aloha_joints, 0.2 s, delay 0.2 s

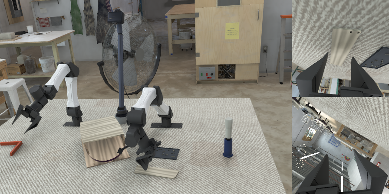R joints -8 -10 126 -5 96 -42, 482 -410 201, 91 -24 -34, -5 75 -66, 75. L joints 8 50 51 79 115 90, 532 265 43, 6 41 -91, -99 14 0, 69. Camera 1657 535 852, -91 -20 -37, -18 98 -8
[0.140, 0.866, 0.890, 1.388, 2.002, 1.572, 0.92, -0.145, -0.182, 2.196, -0.095, 1.681, -0.741, 1.00]

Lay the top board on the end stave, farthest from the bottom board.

[0.139, 0.866, 0.913, 1.364, 2.002, 1.573, 0.92, -0.145, -0.181, 2.196, -0.095, 1.681, -0.741, 1.00]
